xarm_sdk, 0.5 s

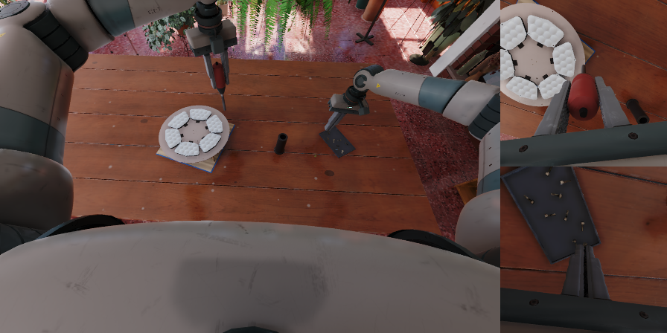R 653 -335 40, -1 12 -99, 0 99 12, 2. L 646 131 272, -1 0 -100, 49 -87 0, 37. Base. Camera 118 2 706, 43 2 -90, 5 -100 0
right.set_servo_cartesian([653.3, -334.8, 39.5, 173.2, -0.8, 179.9])
right.set_gripper_position(12)
left.set_servo_cartesian([646.5, 131.4, 272.0, -179.7, 0.4, 29.7])
left.set_gripper_position(244)
base.move(0.0, 0.0, 0.0)

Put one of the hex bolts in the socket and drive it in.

right.set_servo_cartesian([659.2, -192.8, 57.5, 152.1, -18.9, 154.6])
right.set_gripper_position(0)
left.set_servo_cartesian([671.6, 73.5, 261.5, -179.9, 0.0, 29.2])
left.set_gripper_position(1)
base.move(0.0, 0.2, 0.0)
